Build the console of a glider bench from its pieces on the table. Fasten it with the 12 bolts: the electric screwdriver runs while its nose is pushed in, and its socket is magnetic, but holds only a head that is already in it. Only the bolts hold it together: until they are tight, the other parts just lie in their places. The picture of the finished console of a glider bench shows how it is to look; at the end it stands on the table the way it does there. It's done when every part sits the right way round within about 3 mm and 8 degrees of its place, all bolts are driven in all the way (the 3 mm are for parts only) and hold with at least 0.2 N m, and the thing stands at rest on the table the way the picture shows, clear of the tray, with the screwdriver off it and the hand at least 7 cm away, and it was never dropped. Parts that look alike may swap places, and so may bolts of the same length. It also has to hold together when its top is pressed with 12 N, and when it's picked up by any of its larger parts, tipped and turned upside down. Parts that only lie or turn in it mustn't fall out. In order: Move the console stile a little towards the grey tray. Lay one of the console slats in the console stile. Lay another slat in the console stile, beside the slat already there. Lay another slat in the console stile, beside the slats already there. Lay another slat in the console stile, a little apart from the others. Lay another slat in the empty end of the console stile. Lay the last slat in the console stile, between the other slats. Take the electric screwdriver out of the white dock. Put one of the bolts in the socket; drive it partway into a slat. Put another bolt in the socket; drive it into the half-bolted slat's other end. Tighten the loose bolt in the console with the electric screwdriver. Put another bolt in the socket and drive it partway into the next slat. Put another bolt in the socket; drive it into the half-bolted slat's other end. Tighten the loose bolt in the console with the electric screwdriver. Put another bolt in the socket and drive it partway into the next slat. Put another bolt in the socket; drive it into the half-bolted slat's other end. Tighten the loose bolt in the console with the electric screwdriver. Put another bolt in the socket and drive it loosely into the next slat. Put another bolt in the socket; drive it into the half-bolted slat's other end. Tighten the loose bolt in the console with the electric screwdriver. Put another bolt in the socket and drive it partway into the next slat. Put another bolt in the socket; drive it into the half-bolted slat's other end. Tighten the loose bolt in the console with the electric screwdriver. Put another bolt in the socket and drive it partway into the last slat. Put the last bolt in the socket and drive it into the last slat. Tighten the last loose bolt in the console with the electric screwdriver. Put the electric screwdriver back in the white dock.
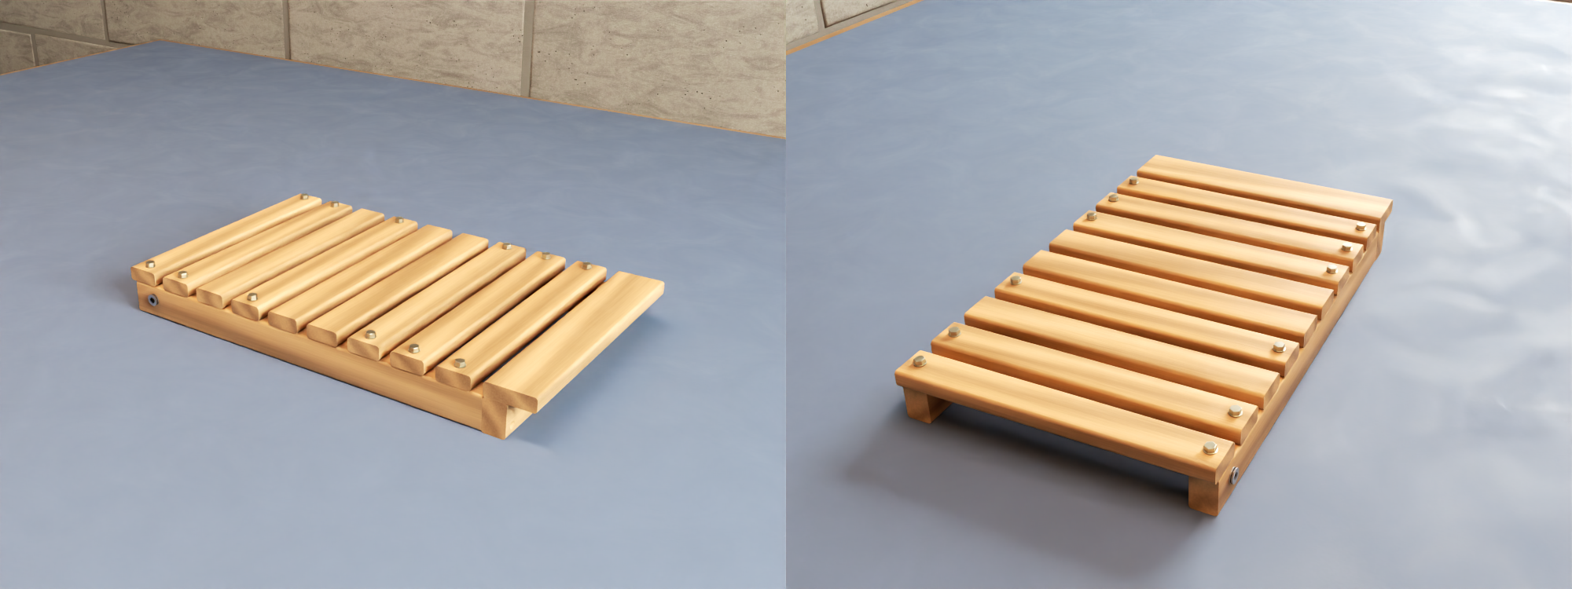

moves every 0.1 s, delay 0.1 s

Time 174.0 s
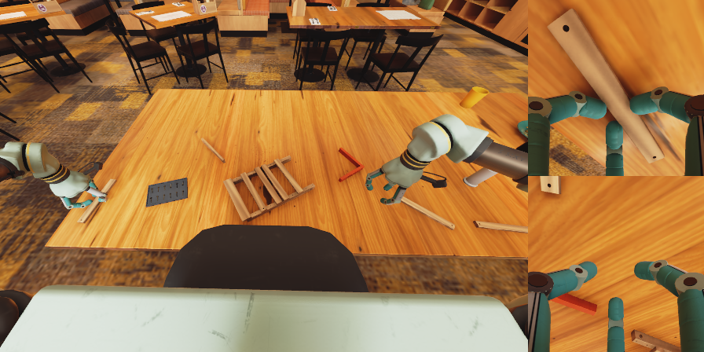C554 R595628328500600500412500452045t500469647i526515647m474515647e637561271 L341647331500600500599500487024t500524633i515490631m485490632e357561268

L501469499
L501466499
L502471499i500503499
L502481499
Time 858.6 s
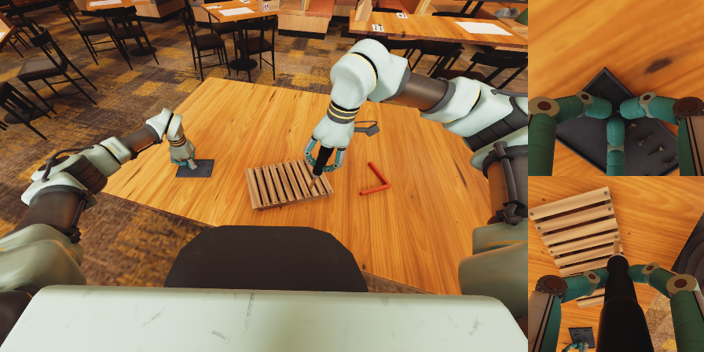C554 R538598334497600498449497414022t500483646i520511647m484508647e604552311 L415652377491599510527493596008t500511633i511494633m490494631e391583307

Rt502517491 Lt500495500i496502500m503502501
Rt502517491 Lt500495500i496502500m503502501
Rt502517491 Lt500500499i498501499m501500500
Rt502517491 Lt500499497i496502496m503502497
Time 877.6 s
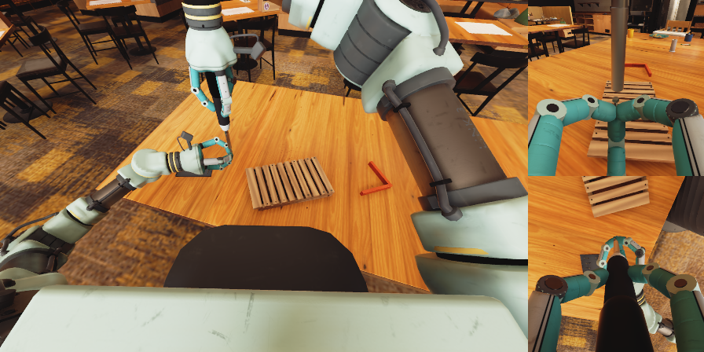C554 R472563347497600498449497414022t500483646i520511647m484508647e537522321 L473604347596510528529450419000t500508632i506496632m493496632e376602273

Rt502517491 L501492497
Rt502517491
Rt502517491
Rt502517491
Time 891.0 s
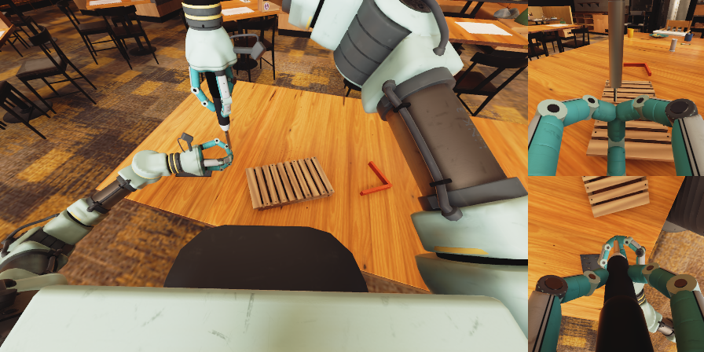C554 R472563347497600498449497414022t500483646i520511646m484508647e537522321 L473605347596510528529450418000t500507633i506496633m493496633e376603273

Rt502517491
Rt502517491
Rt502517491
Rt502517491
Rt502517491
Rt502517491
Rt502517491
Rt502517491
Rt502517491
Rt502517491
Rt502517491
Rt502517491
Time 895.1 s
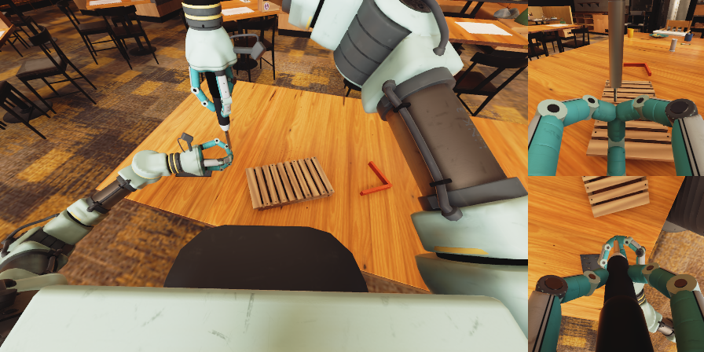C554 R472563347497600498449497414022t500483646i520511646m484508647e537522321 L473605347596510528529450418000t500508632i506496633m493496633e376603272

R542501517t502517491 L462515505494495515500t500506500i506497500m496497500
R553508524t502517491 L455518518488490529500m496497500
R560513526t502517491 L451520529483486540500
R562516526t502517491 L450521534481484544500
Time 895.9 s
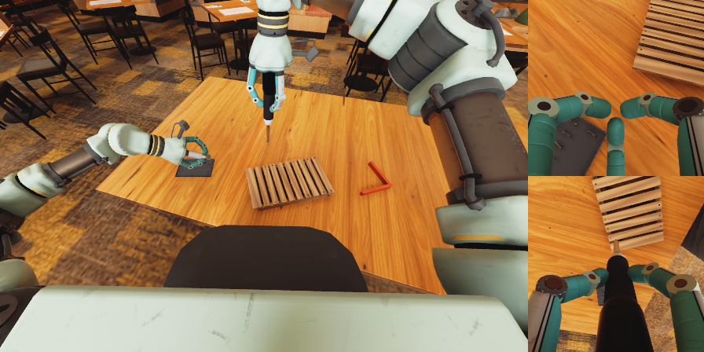C555 R506570363497600498449497414022t500483646i520511646m484508647e565529324 L444620360559572535576463447012t500514632i512493633m488493633e368576284

R559523525t502517491 L477517515479458505500
R553527522t502517491 L480517514480455501500
R540533517500500500500t502517491 L481517513480454500500
R526538511t502517491 L482517513480454500500
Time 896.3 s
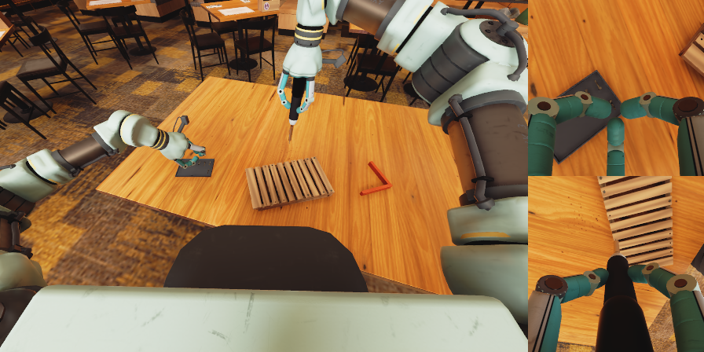C555 R526580373497600498449497414022t500483646i520511646m484508647e576534323 L434628367534586538592461505012t500514632i512493633m488493633e371577289

R512542505t502517491 L482517513479454501500
R505542500t502517491 L481517515479454501500
R501539497t502517491 L480517515479455501500
R500534496t502517491 L479517515480455501500
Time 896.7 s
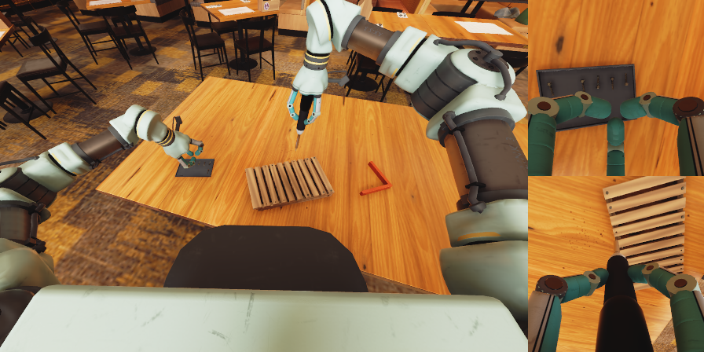C555 R529595374497600498449496414022t500483646i520511646m484508647e579544323 L427635372516595528575470559012t500514632i512493633m488493633e378578296

R501525496t502517491 L481516513482458501500
R502516497t502517491 L484514510484463501500
R502508498t502517491 L490509506489475501500
R501502498t502517491
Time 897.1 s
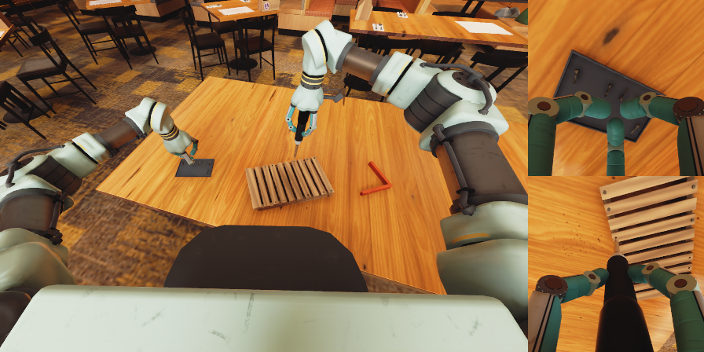C555 R529602373497600498449497414022t500483646i520511646m484508647e580549323 L421640375506599514542485590012t500514632i512493633m488493633e385578304

Rt502517491 L499500500
Rt502517491
Rt502517491 L500498499
Rt502517491
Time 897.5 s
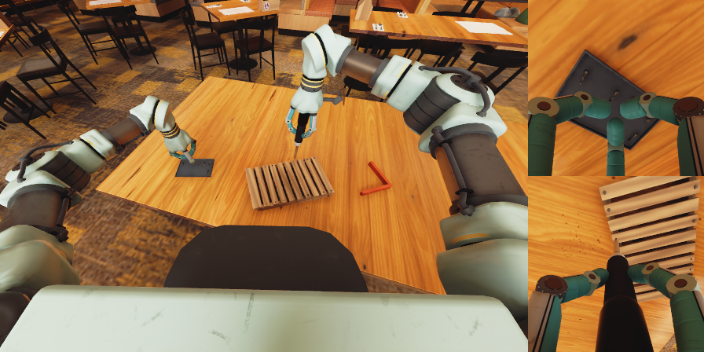C555 R529603373497600498449497414022t500483646i520511646m484508647e580549323 L420641376505599512539487591012t500514632i512493633m488493633e386578305

Rt502517491
Rt502517491
Rt502517491
Rt502517491
Rt502517491
Rt502517491
Rt502517491
Rt502517491
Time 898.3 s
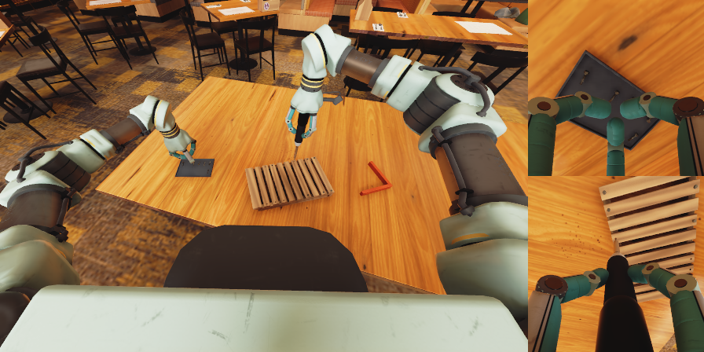C555 R529603373497600498449497414022t500483646i520511646m484508647e580549323 L420641376505599512539487591012t500514632i512493633m488493633e386578305

Rt502517491
Rt502517491
Rt502517491
Rt502517491
Rt502517491
Rt502517491
Rt502517491
Rt502517491
Rt502517491
Rt502517491
Rt502517491
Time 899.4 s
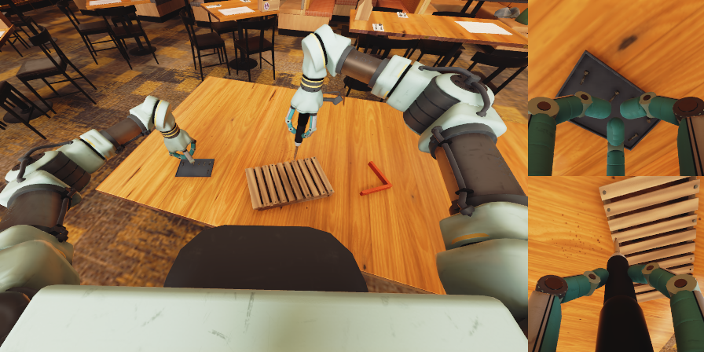C555 R529603373497600498449497414022t500483646i520511646m484508647e580549323 L420641376505599512539487591012t500514632i512493633m488493633e386578305

Rt502517491
Rt502517491
Rt502517491
Rt502517491
Rt502517491
Rt502517491
Rt502517491
Rt502517491
Rt502517491
Rt502517491
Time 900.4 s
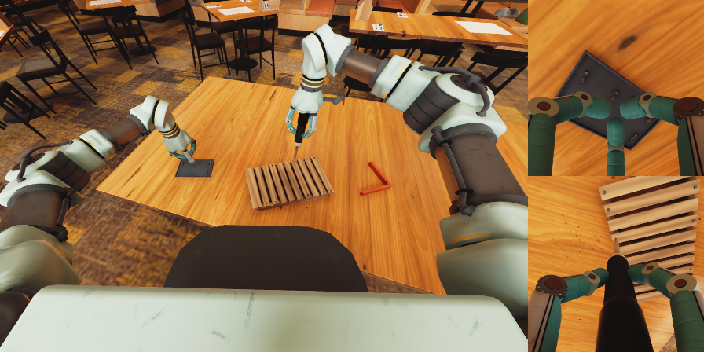C555 R529603373497600498449497414022t500483646i520511646m484508647e580549323 L420641376505599512539487591012t500514632i512493633m488493633e386578305

Rt502517491
Rt502517491
Rt502517491
Rt502517491
Rt502517491
Rt502517491
R501499498t502517491
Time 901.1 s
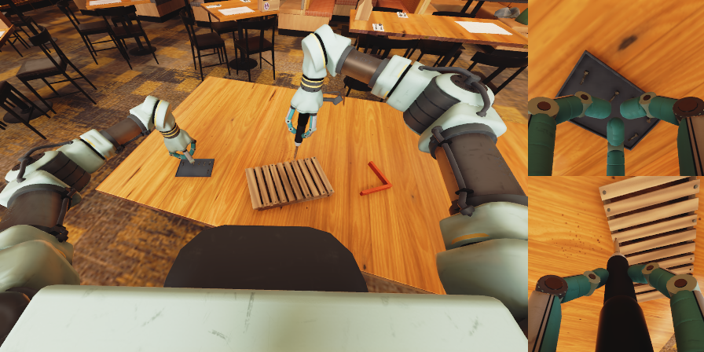C555 R529603373497600498449497414022t500483646i520511646m484508647e580549323 L420641376505599512539487591012t500514632i512493633m488493633e386578305

R501501498t502517491
R501502498t502517491
R501502499t502517491
R501501499t502517491
R500501499t502517491
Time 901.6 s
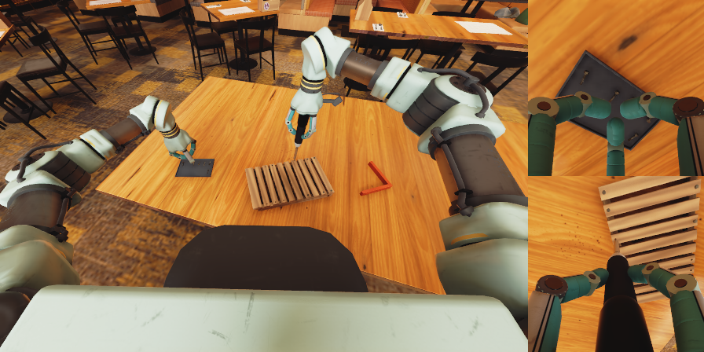C555 R529604373497600498449497414022t500483646i520511646m484508647e580550323 L420641376505599512539487591012t500514632i512493633m488493633e386578305

R500501499t502517491
R500502499t502517491
R501503499t502517491
R501503499t502517491
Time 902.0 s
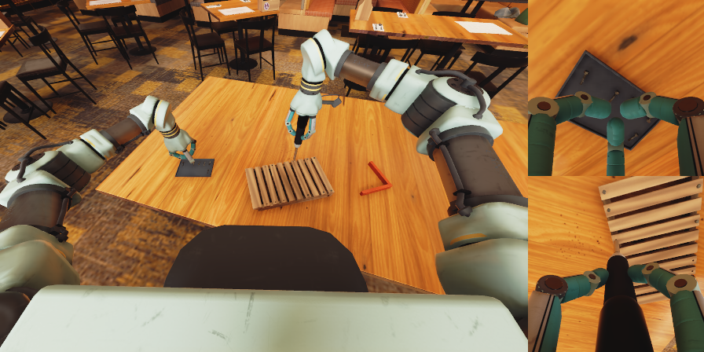C555 R529606374497600498449497414022t500483646i520511646m484508647e580551323 L420641376505599512539487591012t500514632i512493633m488493633e386578305

R501502499t502517491
Rt502517491
Rt502517491
Rt502517491
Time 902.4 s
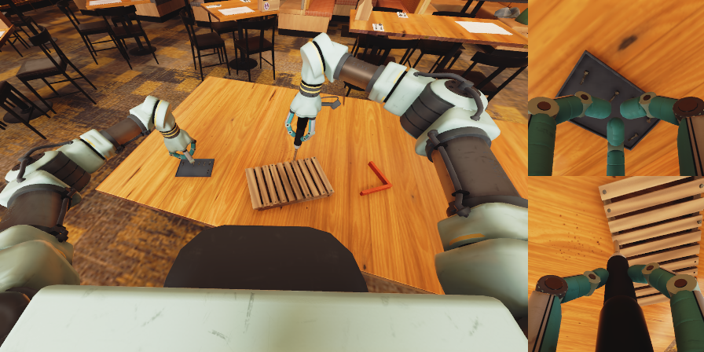C555 R529607374497600498449497414022t500483646i520511646m484508647e580551323 L420641376505599512539487591012t500514632i512493633m488493633e386578305

Rt502517491
Rt502517491
Rt502517491
Rt502517491
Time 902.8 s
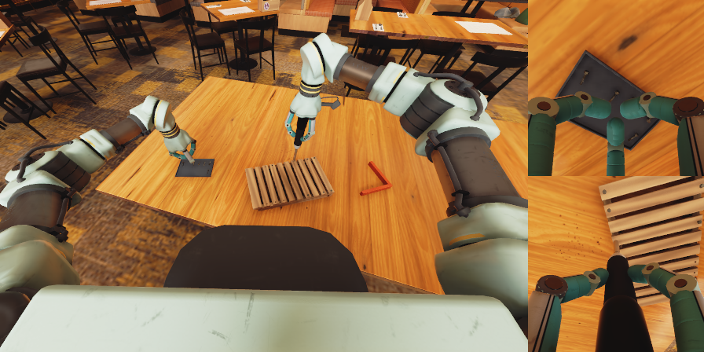C555 R529607374497600498449497414022t500483646i520511646m484508647e580551323 L420641376505599512539487591012t500514632i512493633m488493633e386578305

Rt502517491
Rt502517491
Rt502517491
Rt502517491
Rt502517491
Rt502517491
Rt502517491
R500498498t502517491
R500498497t502517491
Rt502517491
R501499497t502517491
R502500498t502517491
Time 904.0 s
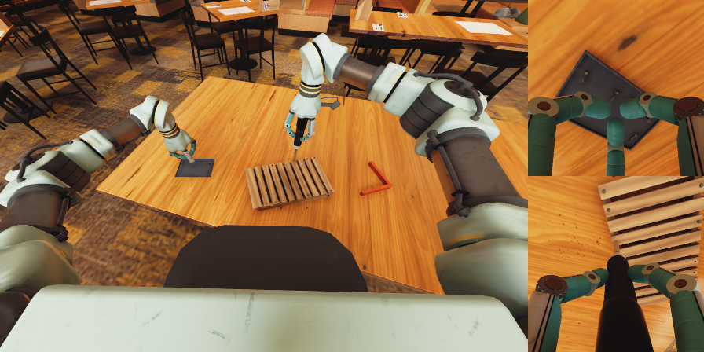C555 R529607373497600498449497414022t500483646i520511646m484508647e580552323 L420641376505599512539487591012t500514632i512493633m488493633e386578305

R502501498t502517491
Rt502517491
Rt502517491
Rt502517491
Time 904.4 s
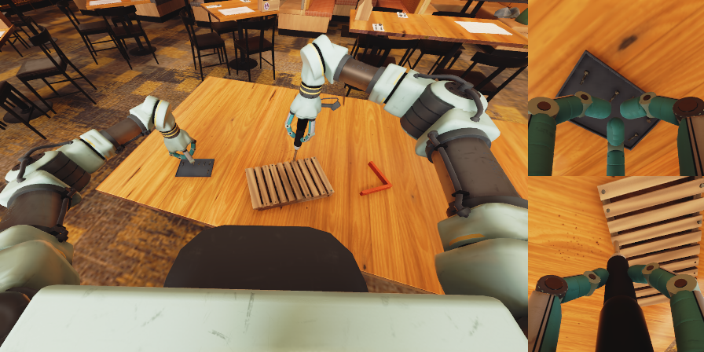C555 R529607373497600498449497414022t500483646i520511646m484508647e580552323 L420641376505599512539487591012t500514632i512493633m488493633e386578305

Rt502517491
Rt502517491
Rt502517491
Rt502517491
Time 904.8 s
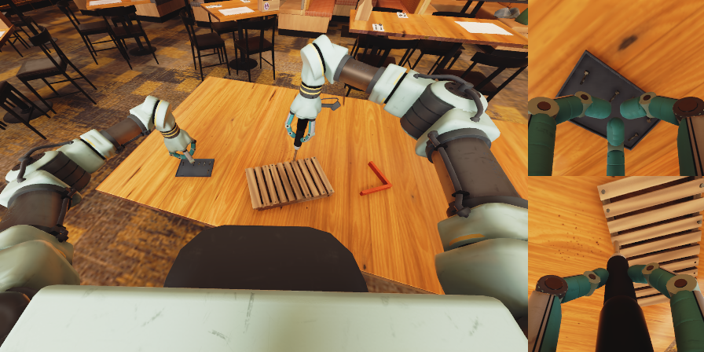C555 R529607373497600498449497414022t500483646i520511646m484508647e580552323 L420641376505599512539487591012t500514632i512493633m488493633e386578305

Rt502517491
Rt502517491
Rt502517491
Rt502517491
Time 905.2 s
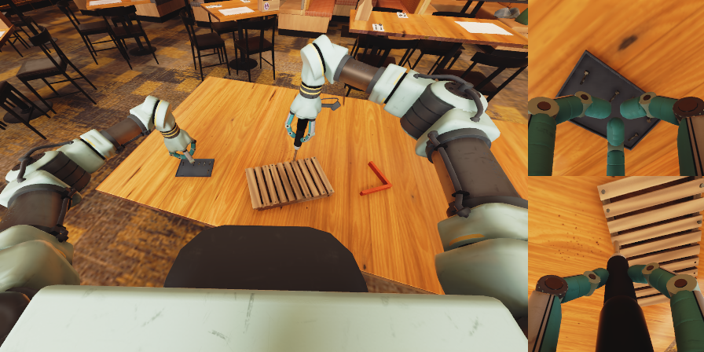C555 R529607373497600498449497414022t500483646i520511646m484508647e580552323 L420641376505599512539487591012t500514632i512493633m488493633e386578305

Rt502517491
Rt502517491
Rt502517491
Rt502517491
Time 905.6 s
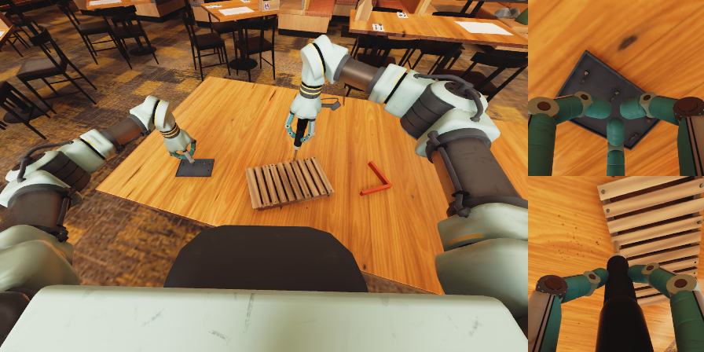C555 R529607373497600498449497414022t500483646i520511646m484508647e580552323 L420641376505599512539487591012t500514632i512493633m488493633e386578305

R500499499t502517491
Rt502517491
R498499498t502517491
R498499498t502517491
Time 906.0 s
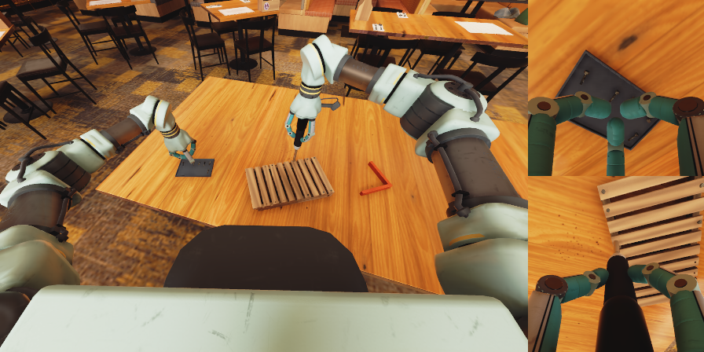C555 R529607373497600498449497414022t500483646i520511646m484508647e580552323 L420641376505599512539487591012t500514632i512493633m488493633e386578305

R498499498t502517491
R498499498t502517491
Rt502517491
Rt502517491
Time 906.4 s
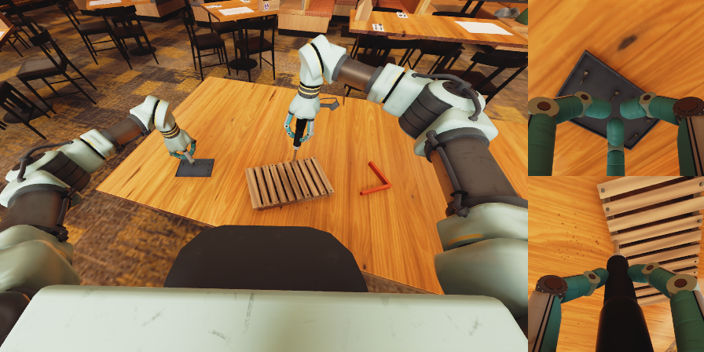C555 R528607373497600498449497414022t500483646i520511646m485508647e579552324 L420641376505599512539487591012t500514632i512493633m488493633e386578305

Rt502517491
Rt502517491
Rt502517491
Rt502517491
Rt502517491
Rt502517491
Rt502517491
Rt502517491
Rt502517491
Rt502517491
Rt502517491
Rt502517491
R502500499t502517491
R504501499t502517491
R504503498t502517491
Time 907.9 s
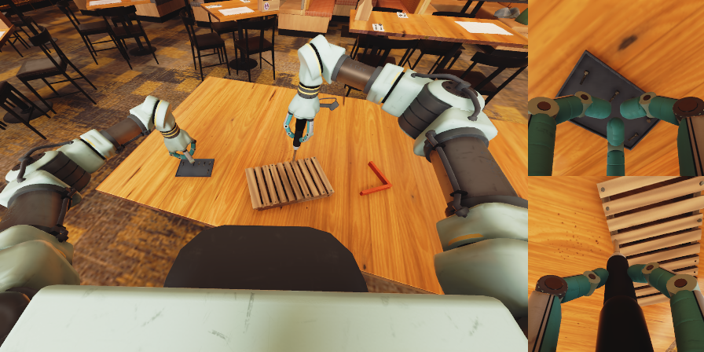C555 R528607373497600498449497414022t500483646i520511646m485508647e579552324 L420641376505599512539487591012t500514632i512493633m488493633e386578305

R503504497t502517491m524490485
R503505497t502517491
R503505498t502517491
Rt502517491
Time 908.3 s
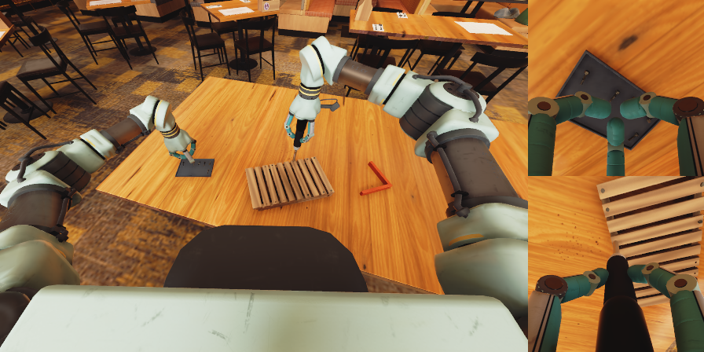C554 R529608373497600499449497414022t500483646i520511646m484508646e580553323 L420641376505599512539487591012t500514632i512493633m488493633e386578305

R501504499t502517492
Rt502517492
Rt502517491
Rt502517491
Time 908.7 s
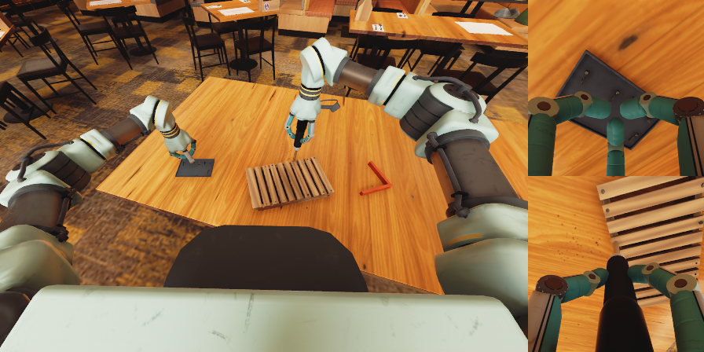C554 R529609373497600498449497414022t500483646i520511646m484508646e580553324 L420641376505599512539487591012t500514632i512493633m488493633e386578305

R500503499t502517491
Rt502517491
R501503499t502517491m524491486
Rt502517491i471484481
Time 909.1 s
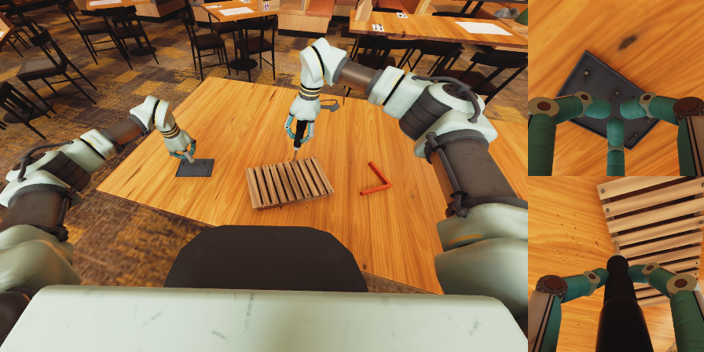C554 R529609374497600498449497414022t500483646i520511646m484508646e580553324 L420641376505599512539487591012t500514632i512493633m488493633e386578305

Rt502517491
Rt502517491
Rt502517491
R501503498t502517491
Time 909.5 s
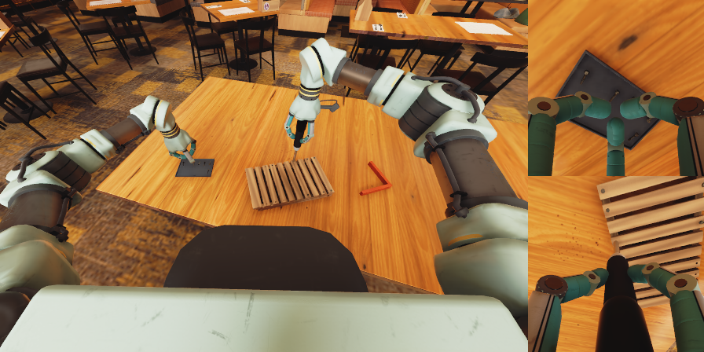C554 R529609374497600498449497414022t500483646i520511646m484508646e580553324 L420641376505599512539487591012t500514632i512493633m488493633e386578305

Rt502517491
Rt502517491
Rt502517491
Rt502517491
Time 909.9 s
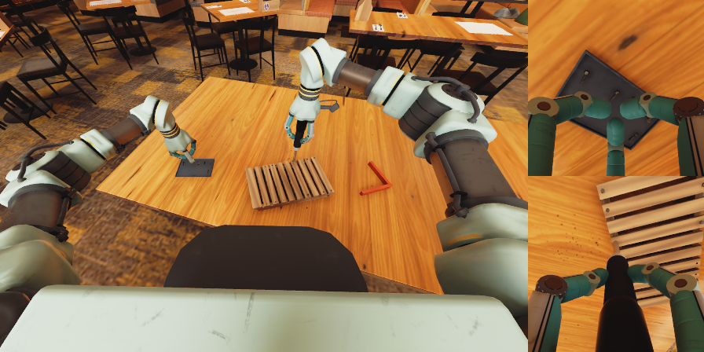C554 R529609373497600498449497414022t500483646i520511646m484508646e580553324 L420641376505599512539487591012t500514632i512493633m488493633e386578305

Rt502517491
Rt502517491
Rt502517491
Rt502517491
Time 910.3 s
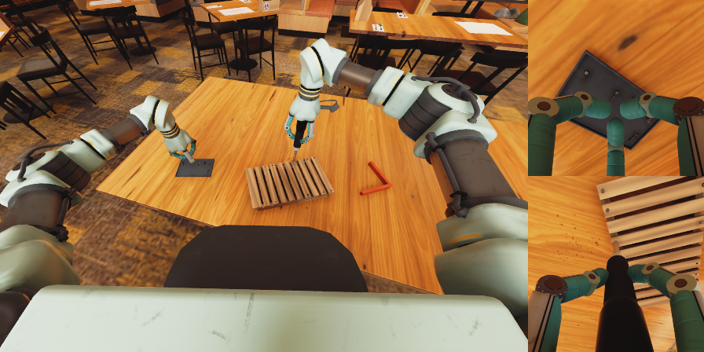C554 R529609373497600498449497414022t500483646i520511646m484508646e580553324 L420641376505599512539487591012t500514632i512493633m488493633e386578305

Rt502517491
R501503499t502517491
R501505499t502517491
R501509498t502517491
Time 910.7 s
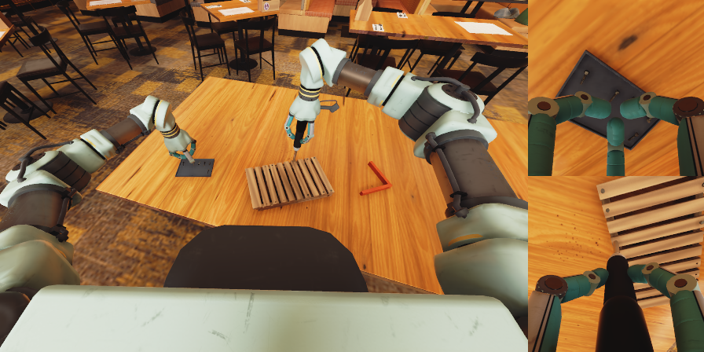C554 R529609373497600498449497414022t500483646i520511646m484508646e580553324 L420641376505599512539487591012t500514632i512493633m488493633e386578305

R501513498t502517491
R501517498t502517491
R501522499t500519489i473485483m526486482
R501526499
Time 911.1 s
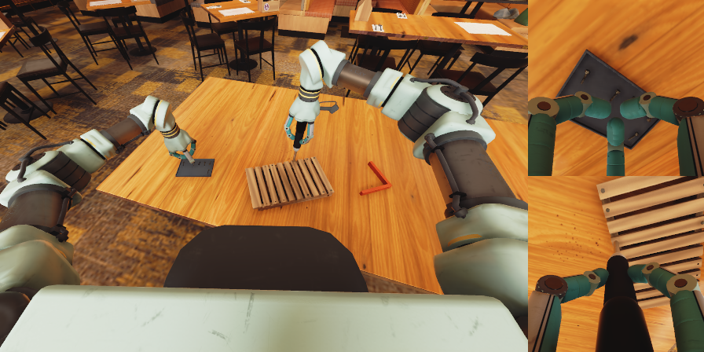C554 R529610374497600499449498414021t500484645i520511646m485508646e580554325 L420640377505599513539486591012t500514632i512493633m488493633e387578306

R501527499t500519490
Ri472485484
hold
hold
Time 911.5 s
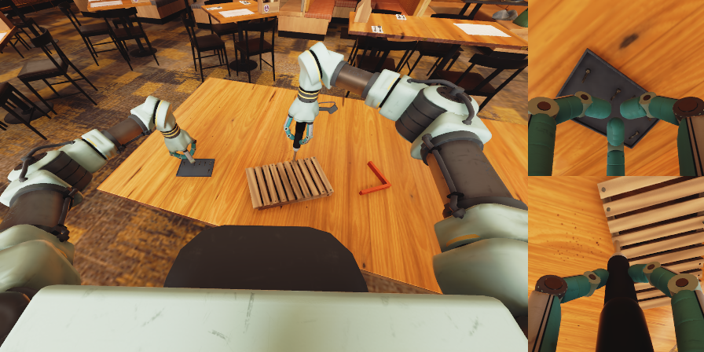C554 R528610375497600499448498414021t500484645i521511646m485508646e579554326 L420640377505599513539486591012t500514632i512493633m488493633e387578307

R503526498
hold
hold
hold
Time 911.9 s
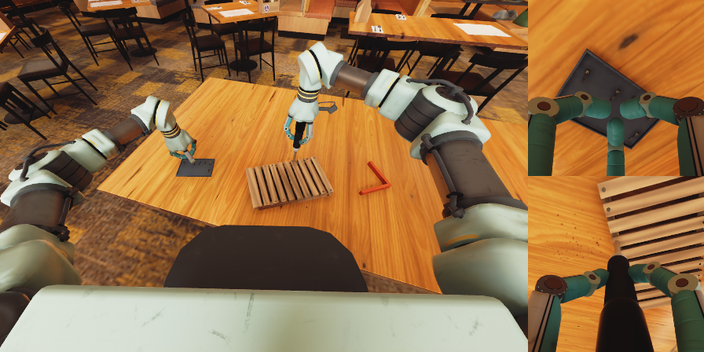C554 R528611375497600499449498414021t500484645i521511646m485508646e579554326 L420640377505599513539486591012t500514632i512493633m488493633e387578307

hold
R502526497
hold
hold
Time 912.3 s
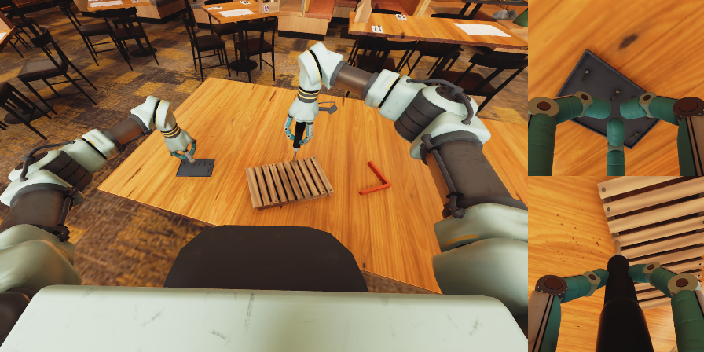C554 R528611375497600499448498414021t500484645i521511646m485508646e579554326 L420640377505599513539486591012t500514632i512493633m488493633e387578307

hold
hold
hold
hold
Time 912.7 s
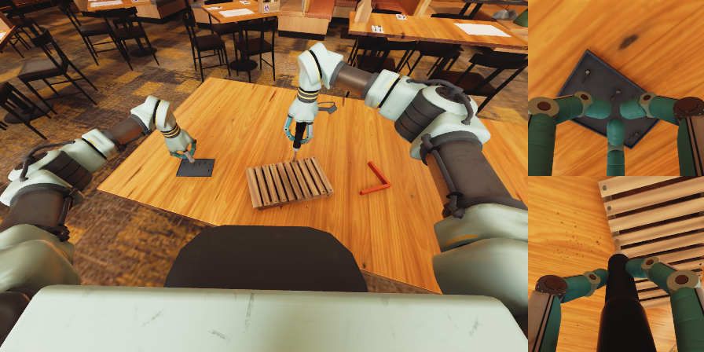C554 R528611375497600499449498414022t500484645i524507646m489511645e579554325 L420640377505599513539486591012t500514632i512493633m488493633e387578307

hold
hold
hold
hold
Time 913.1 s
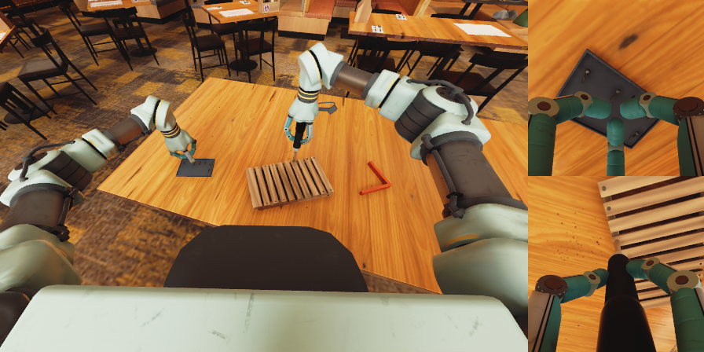C554 R528611375497600499449498414022t500484645i524507646m489511645e579555325 L420640377505599513539486591012t500514632i512493633m488493633e387578307

hold
hold
hold
hold
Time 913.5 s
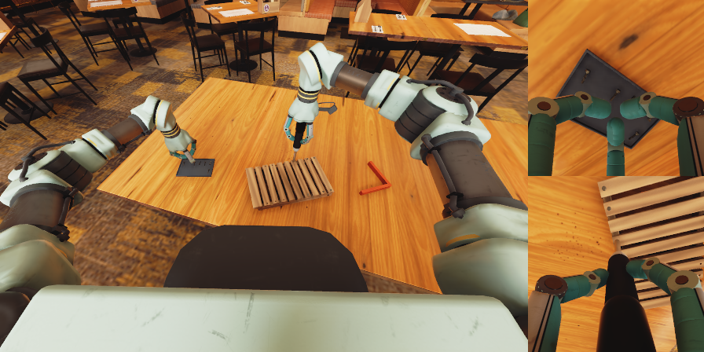C554 R528611375497600499449498414022t500484645i524507646m489511645e579555325 L420640377505599513539486591012t500514632i512493633m488493633e387578307

R504527497t500516492i474489487m519485487
Rt500507497i488496496m508493495
Rt500499500i500500501m499500500
Rt500498500i501501500m499501500
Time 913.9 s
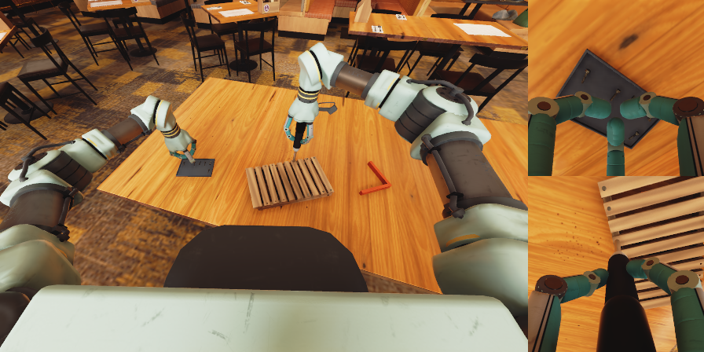C554 R528611375496600500449498414023t500483645i525507646m488511646e580555325 L420640377505599513539486591012t500514632i512493633m488493633e387578307

Rt500497500i502501500m498501500
Rt500497500i502502500m497501500
R503526497t500490500i505506500m489504500
Rt500491501i504507500m489503501
